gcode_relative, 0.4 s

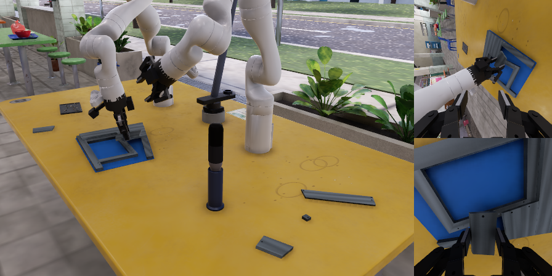R 436 51 71, -24 -6 -97, -40 -90 16, 43. L 424 206 256, 15 -81 -57, -9 56 -82, 54. Camera 914 1144 536, -56 -73 -39, -79 61 0

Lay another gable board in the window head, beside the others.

T1 G91 G1 X-36.7 Y-20.3 Z-17.2 A-0.4 B-5.2 C14.9 S37.3
